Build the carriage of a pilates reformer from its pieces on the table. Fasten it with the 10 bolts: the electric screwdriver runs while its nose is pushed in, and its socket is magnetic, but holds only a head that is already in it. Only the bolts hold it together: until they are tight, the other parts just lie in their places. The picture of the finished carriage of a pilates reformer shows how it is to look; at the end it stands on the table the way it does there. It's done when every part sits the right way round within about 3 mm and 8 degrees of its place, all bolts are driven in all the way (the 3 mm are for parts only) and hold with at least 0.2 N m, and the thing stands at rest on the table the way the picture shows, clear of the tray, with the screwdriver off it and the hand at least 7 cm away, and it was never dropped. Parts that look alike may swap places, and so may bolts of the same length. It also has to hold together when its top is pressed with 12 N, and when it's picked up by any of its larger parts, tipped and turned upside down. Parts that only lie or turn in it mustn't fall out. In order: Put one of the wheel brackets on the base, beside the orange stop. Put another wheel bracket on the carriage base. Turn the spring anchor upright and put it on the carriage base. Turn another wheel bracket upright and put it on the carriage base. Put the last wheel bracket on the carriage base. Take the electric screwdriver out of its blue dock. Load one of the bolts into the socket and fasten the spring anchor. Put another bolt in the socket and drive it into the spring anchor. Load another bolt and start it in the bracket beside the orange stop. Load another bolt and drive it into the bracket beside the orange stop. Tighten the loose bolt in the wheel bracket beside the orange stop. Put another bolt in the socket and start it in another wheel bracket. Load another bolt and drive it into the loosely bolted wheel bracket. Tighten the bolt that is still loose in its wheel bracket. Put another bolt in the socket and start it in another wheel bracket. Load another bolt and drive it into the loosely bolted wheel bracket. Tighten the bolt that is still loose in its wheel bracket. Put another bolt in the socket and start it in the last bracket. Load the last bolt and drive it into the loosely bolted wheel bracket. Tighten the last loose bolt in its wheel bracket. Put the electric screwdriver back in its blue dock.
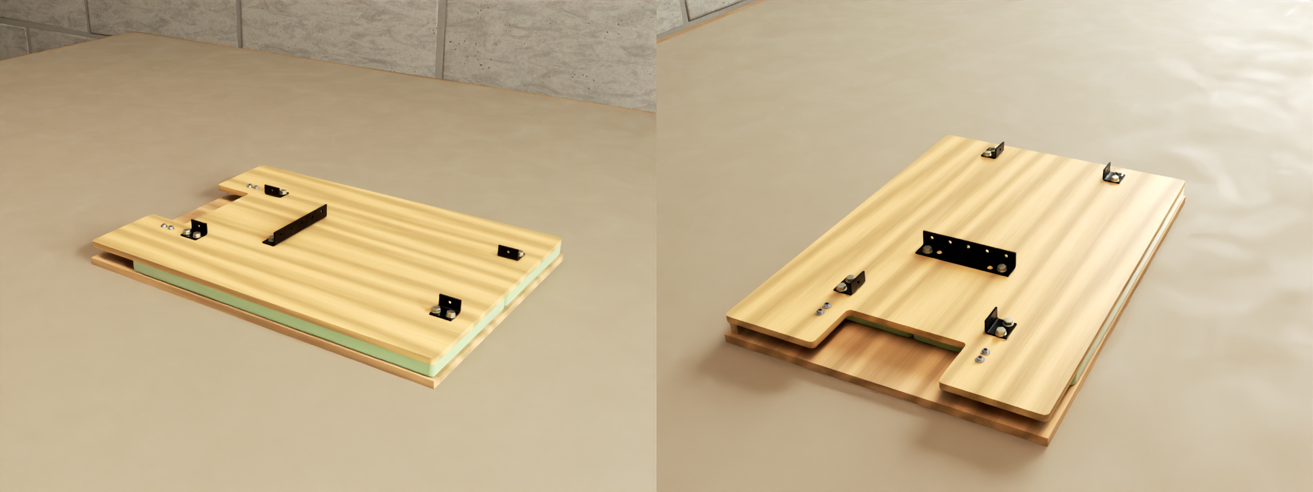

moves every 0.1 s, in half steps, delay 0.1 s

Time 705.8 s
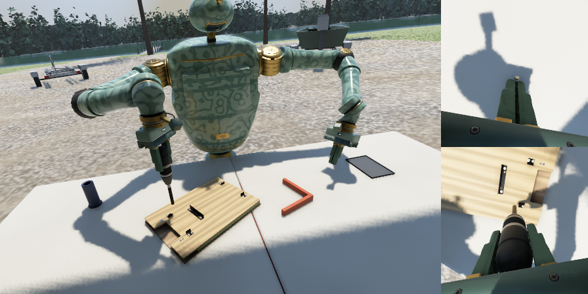C526 R453585402499600497464497407035e391542436 L596625450468592479448502585002e629539523

R576486564500512500500 L402502489485512525500e500508477
R578486563502514499500 L400500490486510527500
R575486562502512499500 L402496489486510527500
R576484564502512499500 L402496492486510527500
R574484565500514500500e564480478 L402496492486510527500
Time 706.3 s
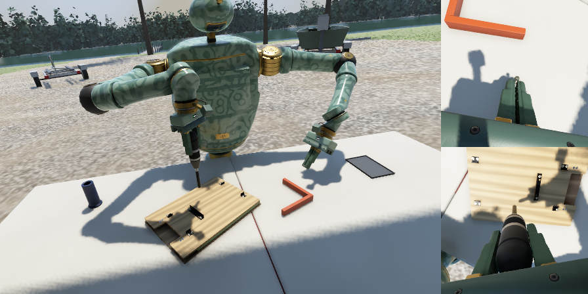C526 R474582419499600497453497412035e402538429 L569625447444578472457501590002e628542517

R575486562499514498500 L400496493487512529500
R574488560499512498500 L397496492489512528500
R574486560502512499500 L399496491489510528500
R571486560502512499500 L400494490489510528500
R564490552500510500500 L403494493490510530500
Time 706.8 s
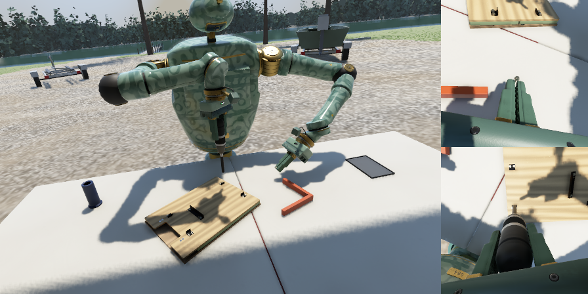C526 R495579435499600498442497418035e422531424 L541624445423558472466501594002e625552507

R554498540499506498500 L404494495492510528500
R542502526501504497500e546506503 L403494498492510528500
R530502515 L410494498490510527500
R519502507 L422494498493508523500
R510502505 L438496498495506519500
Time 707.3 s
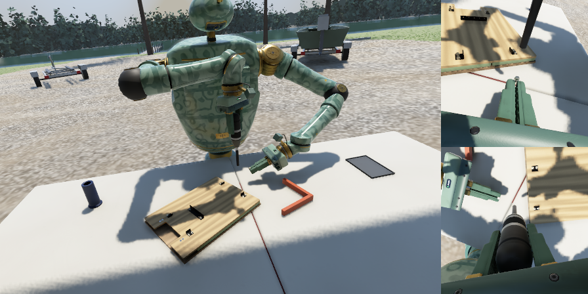C526 R507580443499600498439498421035e437529424 L516622444409534477476501597002e616570500

L457496498497504514500
L474498499498502508500
L488498500
hold
hold
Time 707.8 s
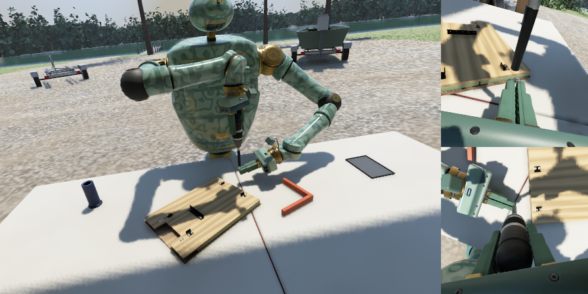C526 R508580444499600498439498421035e438529424 L508621443406525479478500598002e610578499

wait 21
R499502503500502500500
R499506505
R497508507498504501500
R497508507
R499506505500502500500
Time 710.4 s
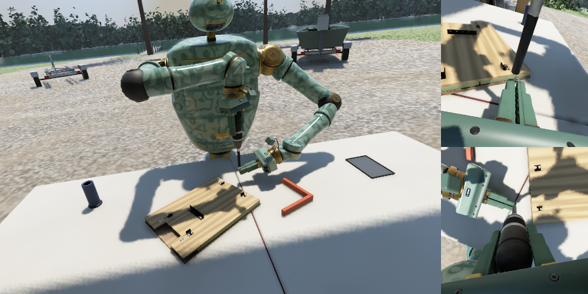C526 R508582444499600497437497422035e438530424 L508621443406525479478500598002e610578499

R499504505502504499500
R498502504500504500500
R499500503500504500500
hold
R498500501
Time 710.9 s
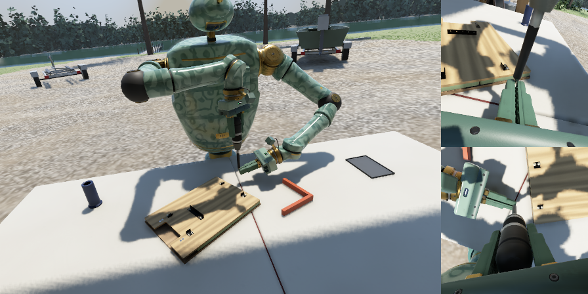C526 R507584445499600497435497424035e438530424 L508621443406525479478500598002e610578499

hold
R497498499
hold
R502498499
R503498501498500501500
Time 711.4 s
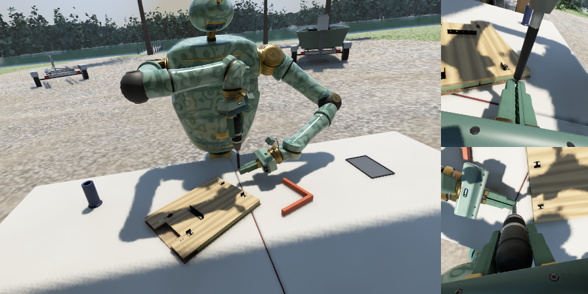C526 R507584445499600498435498424035e438531424 L508621443406525479478500598002e610578499

L501498502
R499498503497508499500
R499498503500514500500
R498498501500510500500
R498500501498502501500
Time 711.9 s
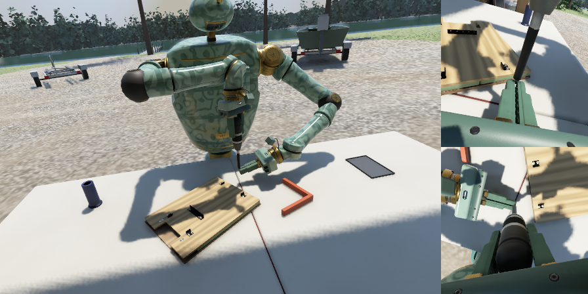C526 R508584445499600498431497428035e438530424 L508621443406525479478500598002e610578499

R498500501498486501500
R497500499500472500500
R499498498500478500500
hold
R501498502498506501500
